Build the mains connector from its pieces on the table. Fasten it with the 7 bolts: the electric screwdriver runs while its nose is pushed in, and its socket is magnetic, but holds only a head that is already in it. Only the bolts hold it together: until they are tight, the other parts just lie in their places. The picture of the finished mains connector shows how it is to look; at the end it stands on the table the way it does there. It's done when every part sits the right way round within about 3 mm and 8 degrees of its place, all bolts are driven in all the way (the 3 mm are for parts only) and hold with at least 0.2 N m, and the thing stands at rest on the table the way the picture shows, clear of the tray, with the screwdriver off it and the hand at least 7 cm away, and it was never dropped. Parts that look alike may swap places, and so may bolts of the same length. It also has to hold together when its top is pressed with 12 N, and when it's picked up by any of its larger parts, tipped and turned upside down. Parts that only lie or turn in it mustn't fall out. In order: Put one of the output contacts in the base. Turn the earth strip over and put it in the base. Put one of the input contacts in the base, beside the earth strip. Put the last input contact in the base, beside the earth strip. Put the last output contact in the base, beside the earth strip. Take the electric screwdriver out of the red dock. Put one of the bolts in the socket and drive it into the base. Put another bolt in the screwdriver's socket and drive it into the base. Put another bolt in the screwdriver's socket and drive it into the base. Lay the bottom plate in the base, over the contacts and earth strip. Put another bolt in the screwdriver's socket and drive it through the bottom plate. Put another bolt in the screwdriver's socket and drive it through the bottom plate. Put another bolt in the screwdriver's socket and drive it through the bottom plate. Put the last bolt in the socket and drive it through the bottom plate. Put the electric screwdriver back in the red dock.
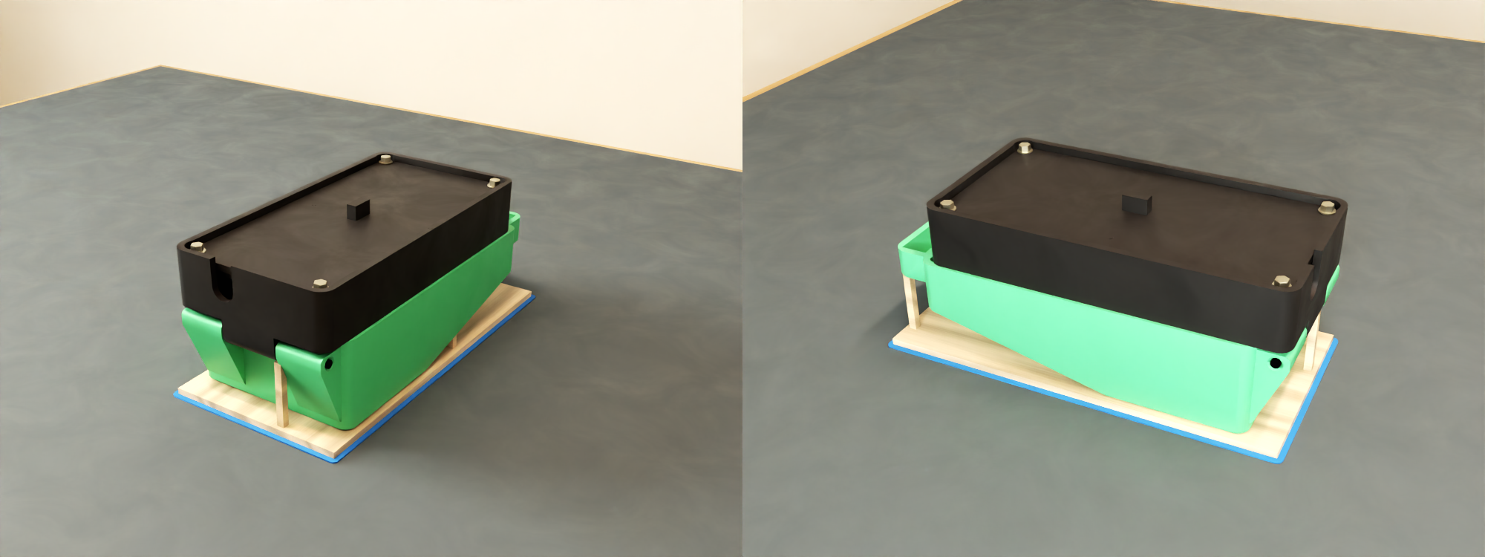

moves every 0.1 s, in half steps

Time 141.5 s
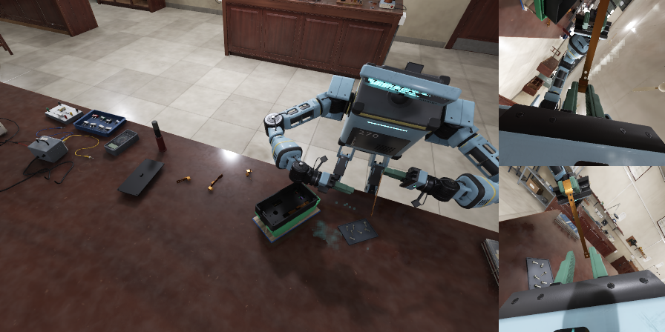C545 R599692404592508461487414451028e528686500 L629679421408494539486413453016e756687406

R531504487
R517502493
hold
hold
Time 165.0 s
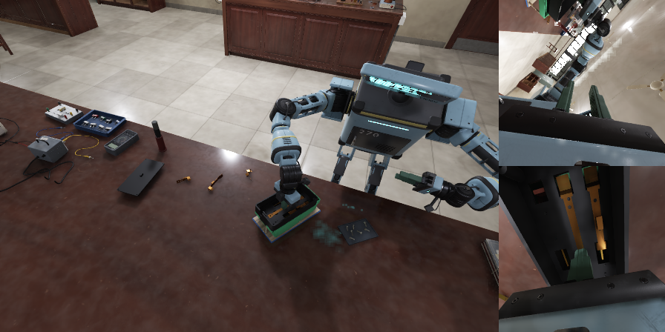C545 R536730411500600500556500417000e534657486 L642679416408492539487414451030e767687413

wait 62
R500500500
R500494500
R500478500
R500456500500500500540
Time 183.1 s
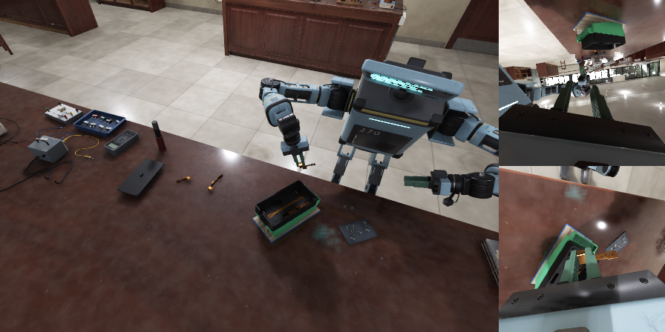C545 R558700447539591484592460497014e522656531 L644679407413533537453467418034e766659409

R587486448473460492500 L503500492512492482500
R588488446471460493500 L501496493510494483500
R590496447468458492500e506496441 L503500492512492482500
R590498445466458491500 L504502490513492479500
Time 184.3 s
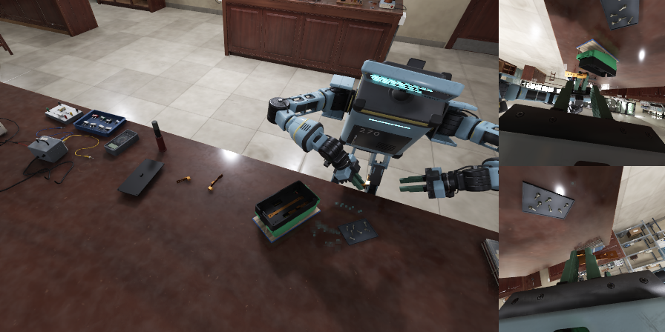C545 R614697413570565471547490588014e531660491 L639683405422553533461500408034e756647406

R547498472478484499500 L459530517
R524498485488492498500 L469522513
L478516509
R502500499 L487508505
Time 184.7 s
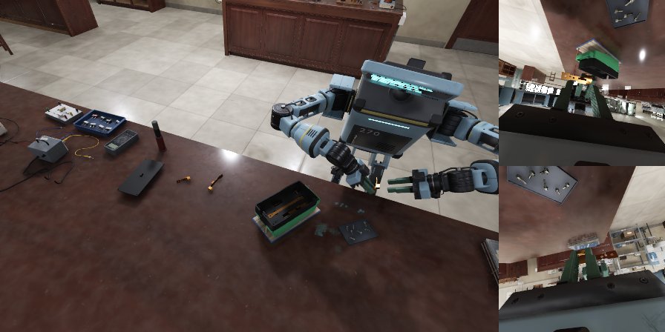C545 R621696409573562469539499592014e533663486 L632689408422553533461500408034e750647403

R500500500500500500500 L494504502
hold
hold
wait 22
L500500500500500500496
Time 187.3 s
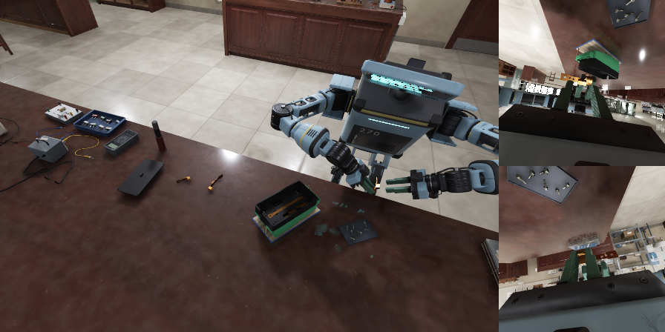C545 R621696409573562469539499592014e533663486 L632689409422553533461500408034e749647403

L496502502
L493504503
L487508505
L483510507
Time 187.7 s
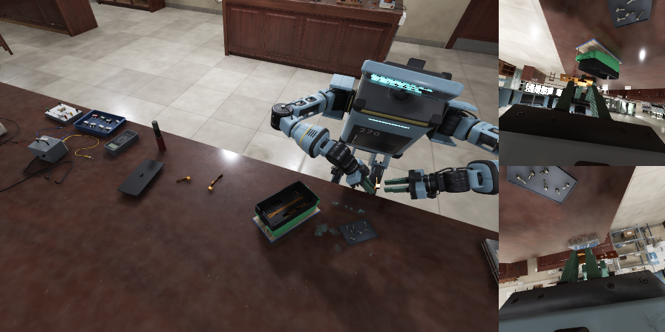C545 R621696409573562469539499592014e533663486 L630690409422553533461500408030e748647402

L480510509
L479510507497500499500
L484508504
L492504501
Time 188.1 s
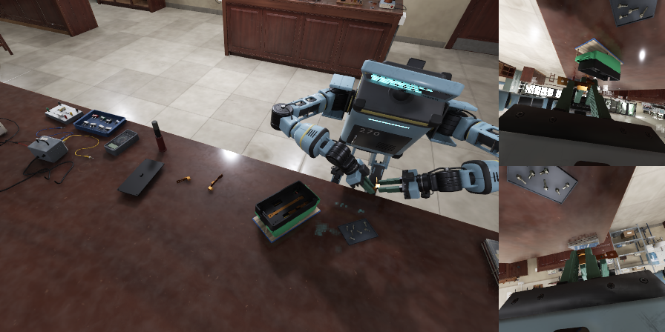C545 R621696409573562469539499592014e533663486 L626692411423554533461499408030e743647401

hold
hold
L500500500
hold
L500500500500500500470
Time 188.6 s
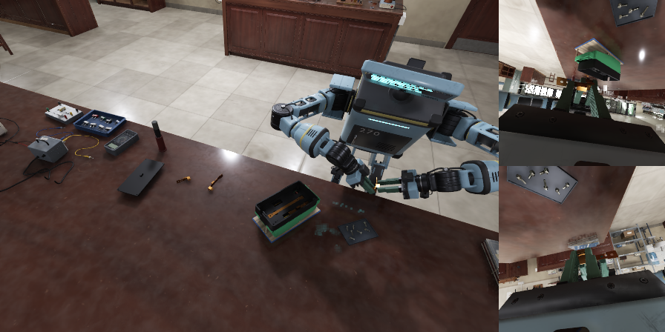C545 R621696409573562469539499592014e533663486 L626692411422554533461499408030e743647401

hold
hold
L500500500
hold
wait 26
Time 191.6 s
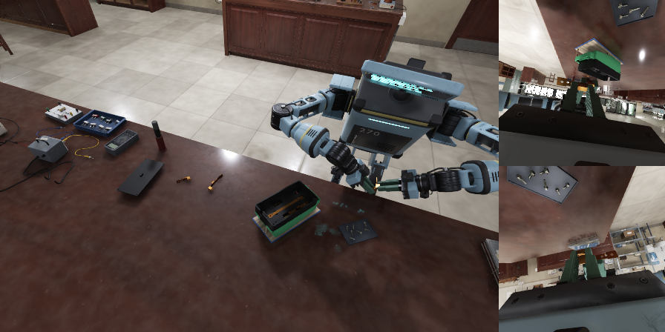C545 R621696409573562469539499592014e533663486 L626692411423554533461499408017e743647401

R500500500500500500516
hold
hold
hold
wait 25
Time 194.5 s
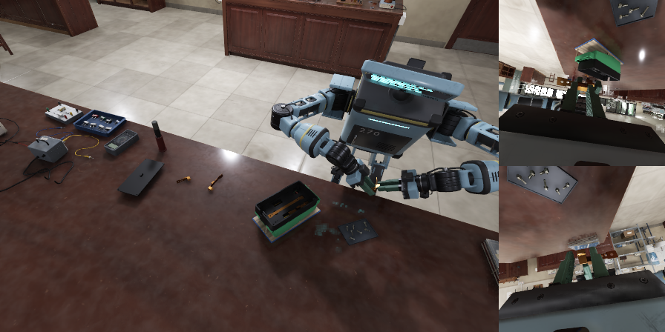C545 R621696409573562469539499592030e533663486 L626692411422554533461499408017e743647401

L507494497
R496496502 L524482490
R490490506 L531476485
R479480511 L520486491
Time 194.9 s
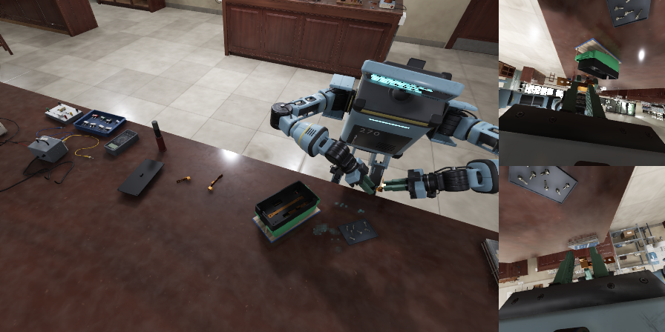C545 R620695410573562469539499592030e533663487 L630689409422554532461499408017e747646402

R467474514
R459470517
R463470515
R474474511
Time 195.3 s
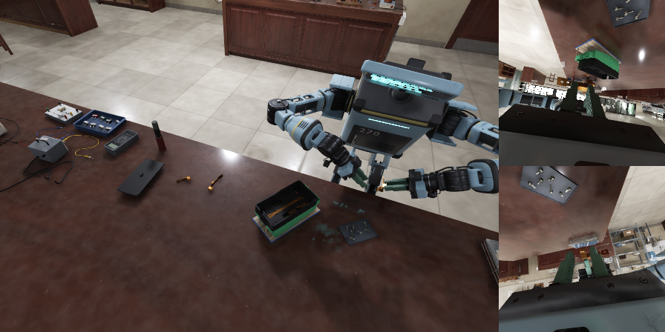C545 R612689413573562469539499592030e529661493 L630689409423554533461499408017e748646402

R485484506
R493494503
hold
hold
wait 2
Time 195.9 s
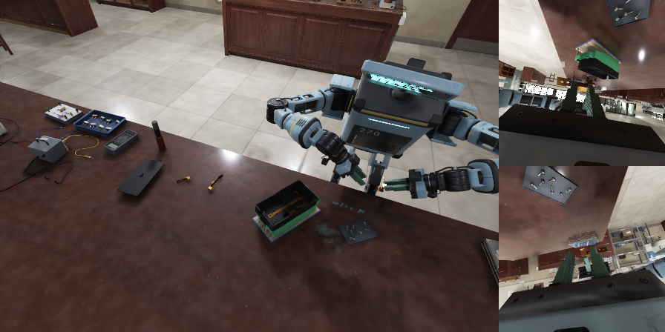C545 R610687414573562469539499592030e529661495 L630689409422554533461499408017e748646402

B500497499
B501492497
B501486496
B501481494
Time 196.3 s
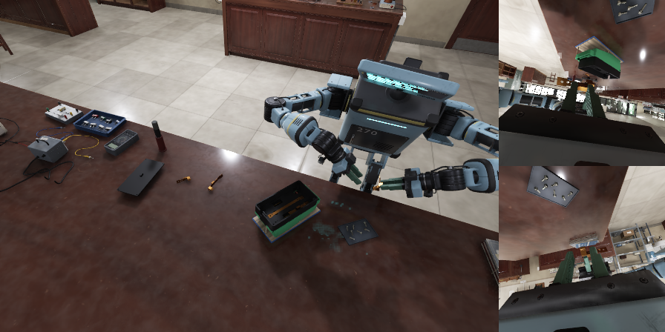C545 R606687415572562469540499592030e526661497 L625689410423554533460499408017e744646403

B502477493
B502473492
B502470491
B502467490
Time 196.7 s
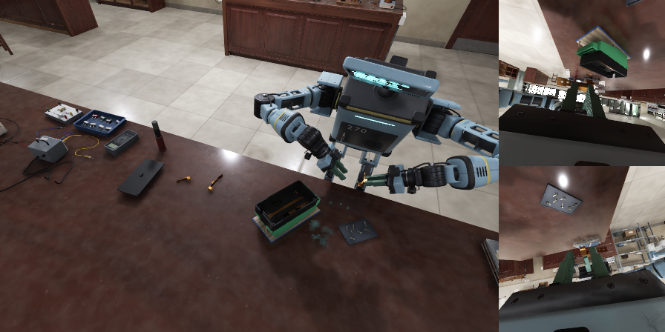C545 R591687421571562467543499590030e514661504 L611689416424554535458499409017e730646405

B503465489
B503464488
B502464488
B502464489
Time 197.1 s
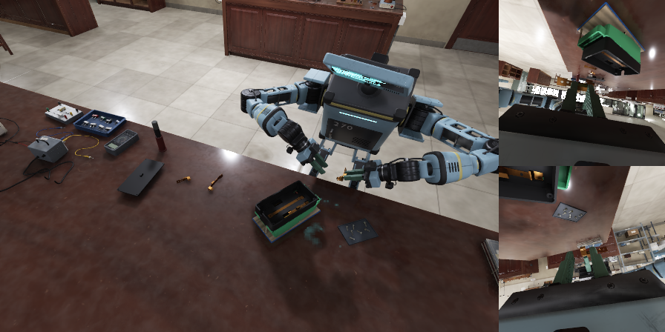C545 R573687429570562464546499589030e499661515 L592689423425554538454499411017e711646408

B502464489
B503466489
B503469490
B502472491
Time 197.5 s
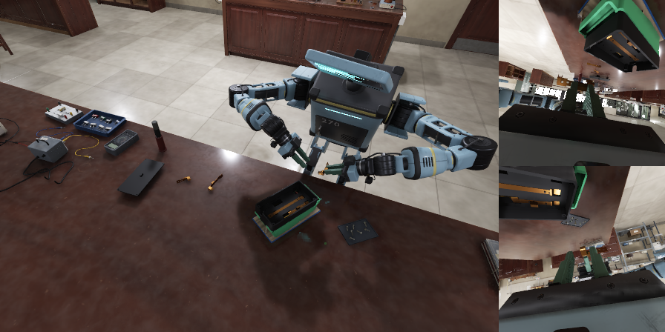C545 R556687437569562462549499587030e485661525 L575689430426554540452499412017e694646412

B501475492
B501479494
B501484495
B501489496
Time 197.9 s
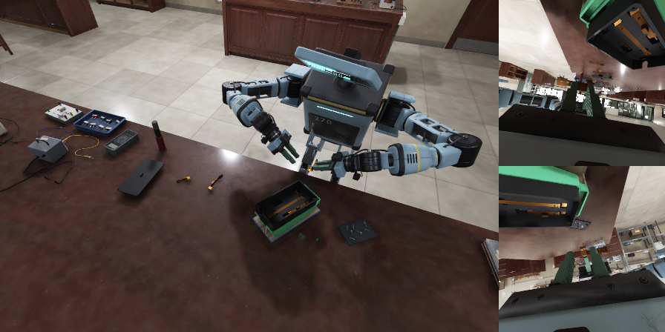C545 R546687443568561461550499586030e476661532 L566689435427554542450499413017e683646414

B501494498
B501497499
B501495499
B502491497
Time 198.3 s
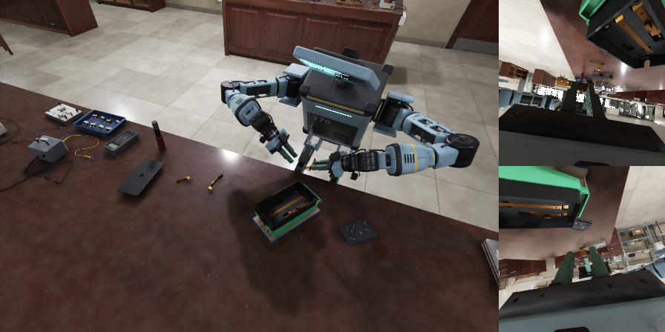C545 R545687443568562461551499586030e474661534 L564689436427554542450499414017e680646415

B503485495
B504480493
B505475492
B506472491
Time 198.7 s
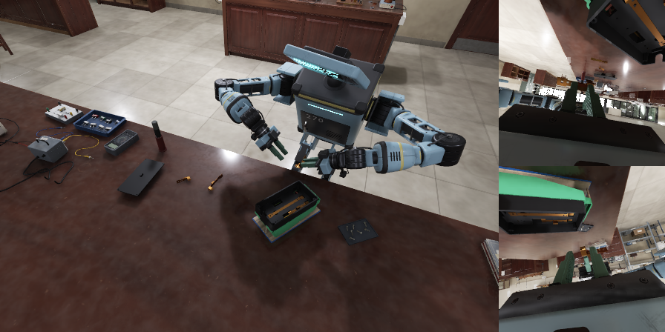C545 R533687448567562459552499585030e466661539 L552689440428554544448499415017e670646416

B507469489
B507467488
B507465488
B507463488
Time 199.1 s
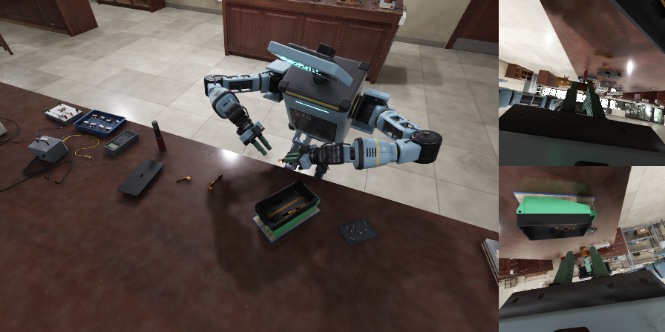C545 R516687456566562457555499583030e452661549 L534689447430554546445499417017e651646419

B507463488
B507464488
B507466488
B507468489
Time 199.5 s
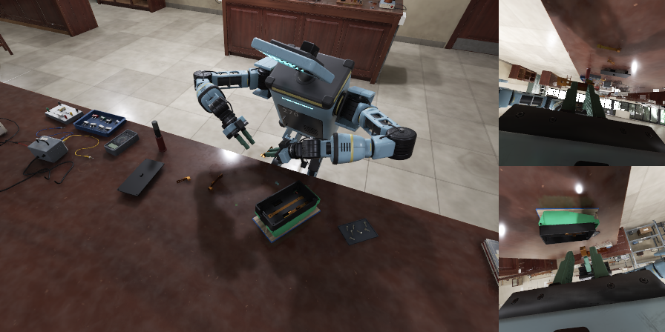C545 R497687465564562454558499581030e437661561 L516689456431554549442499419017e632646424

B507471490
B506474491
R502500499 B504478492
B503482494
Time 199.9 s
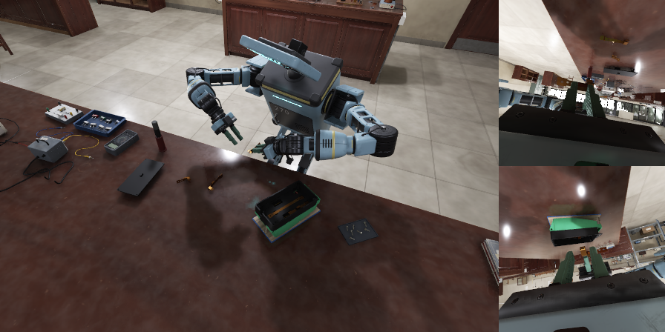C545 R485687472563561453561499580030e426661569 L503689462433554550440499420017e617646427

B503487496
B502493497
hold
hold
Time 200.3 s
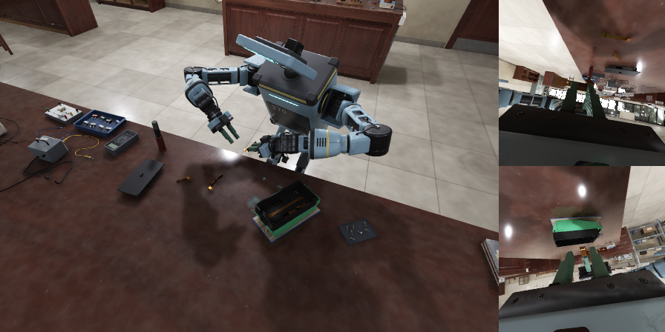C545 R482687473563562452561499579030e423661572 L500689464433554551439499421017e612646428

hold
hold
hold
hold
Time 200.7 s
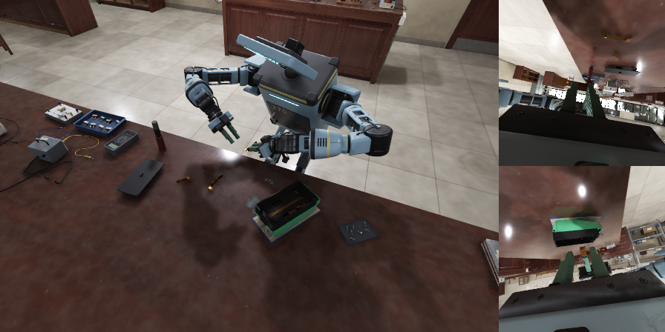C545 R482687473563562452561499579030e423661572 L500689464433554551439499421017e612646428

hold
hold
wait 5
L502502495493504503500
L508504488484510504500
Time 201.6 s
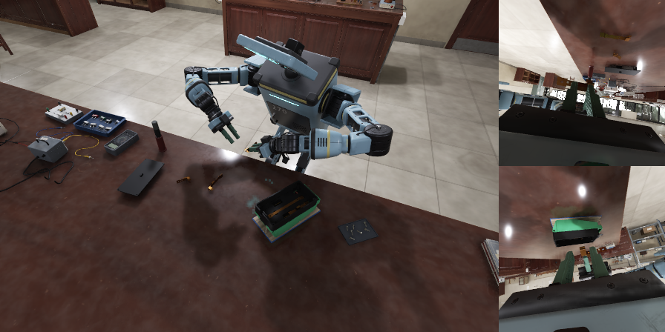C545 R482687473563562452561499579030e423661572 L500689463433555550437495422017e612646428

L512508478473520509500
L515510470462528512500
L518514464455532512500
L519514462453536513500
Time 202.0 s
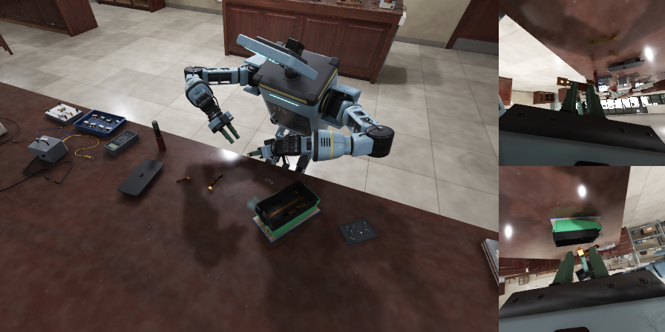C545 R482687473563562452561499579030e423661572 L504692456439564547424469443017e614648428

L519512462456538514500
L519512462457538511500
L519512462457540511500
L519514462455542512500
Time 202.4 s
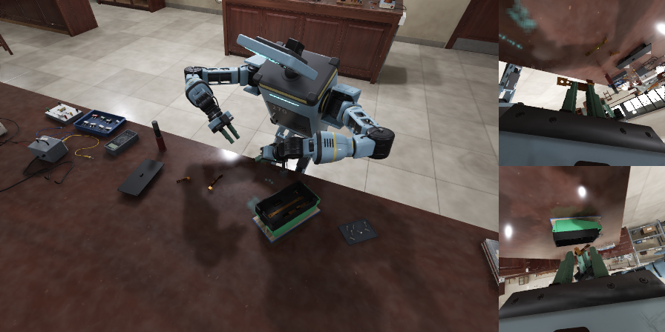C545 R482687473563562452561499579030e423661572 L508694447446573542417448481017e615649428

L519514462457542511500
L518512464460544508500
L519512464462546507500
L521512463462548507500e498498501
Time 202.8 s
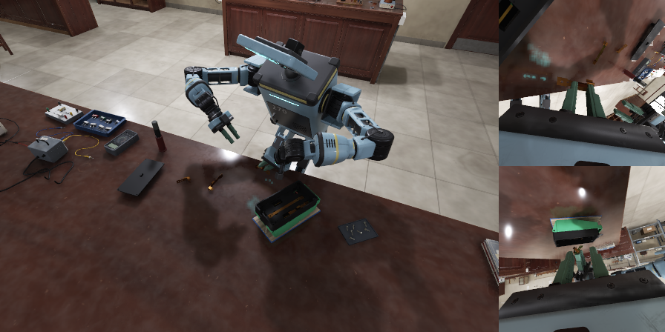C545 R482687473563562452561499579030e423661572 L512697439453581536422443526017e614651427

L522512460464548507500
L519510464466548506500
L519508462466548506500
L521514461465550504500
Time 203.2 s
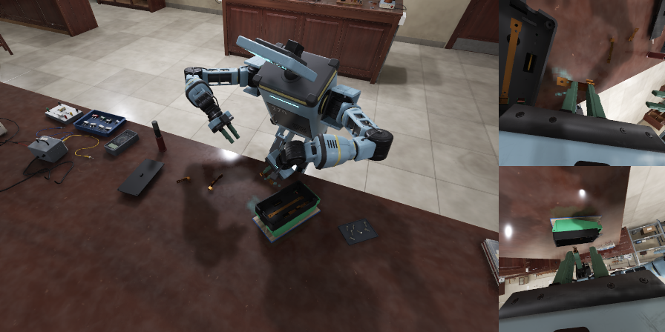C545 R482687473563562452561499579030e423661572 L516699432461587530438450561017e614651427

L521514461467552503500
L519512464470552502500e493498499
L521512463472554501500
L522512460472556501500
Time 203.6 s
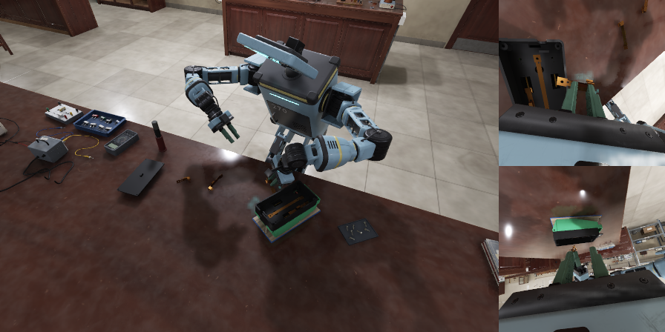C545 R482687473563562452561499579030e423660572 L521702422471593523475470592017e612651427

L523516462473554498500
L519506462475554497500
L519508462477556497500
L521512461477558497500e489496500
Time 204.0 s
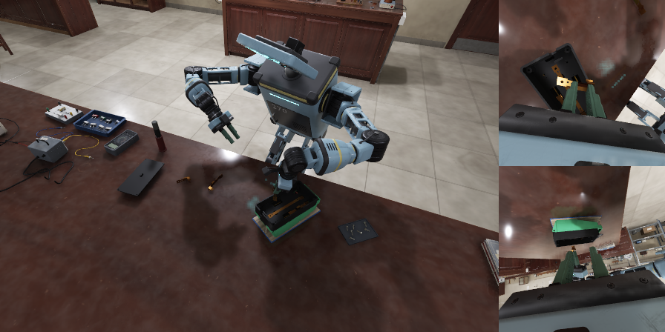C545 R482687473563562452561499579030e423660572 L525704414480597516516487598017e610652427

Re500504500 L521512461479556496500
L519512462480556493500
L519514464482558493500
L521508461484558492500
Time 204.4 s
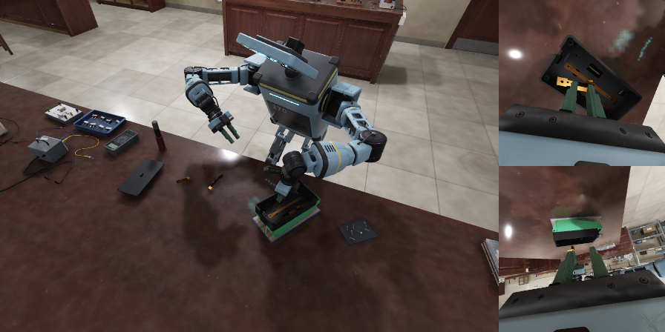C545 R482687473563562452561499579030e423661572 L530707406490599508556499583017e608653427

L521512463485556491500e489496500
L518514466487552490500
L513522473490540491500
L509536481493528494500
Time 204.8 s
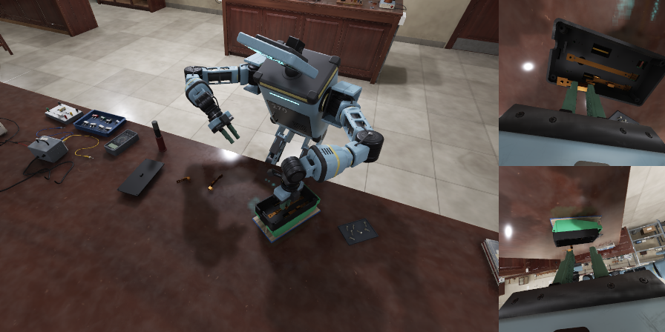C545 R482687473563562452561499579030e423660572 L533711399498600501580501559017e606653427

L504544490497516497500
L503546497
L500536500
L500526500
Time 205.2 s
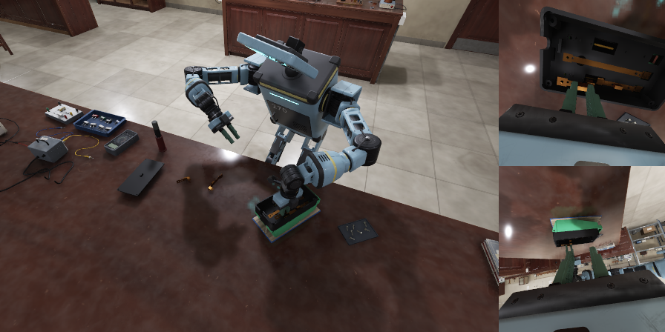C545 R482687473563562452561499579030e423660572 L534720398499600501583500556017e605657426

L499512498
hold
L500500500
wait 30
L500502500
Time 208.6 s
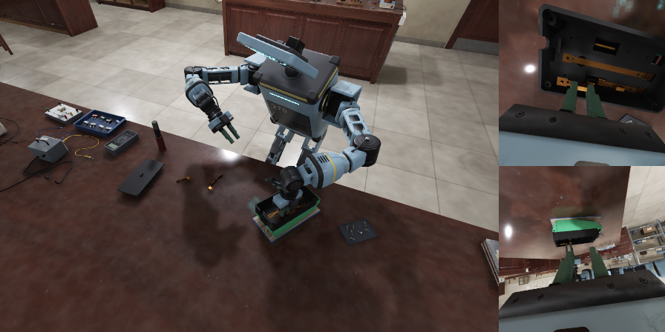C545 R482687473563562452561499579030e423660572 L534721398499600500583500556017e605658426

L498506501
L499510503
L499512503
L500512500
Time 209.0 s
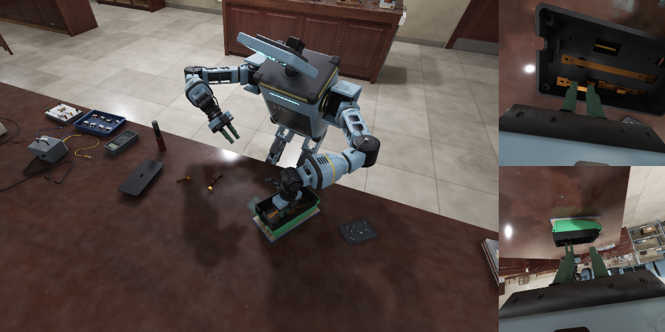C545 R482687473563562452561499579030e423660572 L533723398499600501583500556017e605659426

L500512500
L500512500
L498512501
L500512500
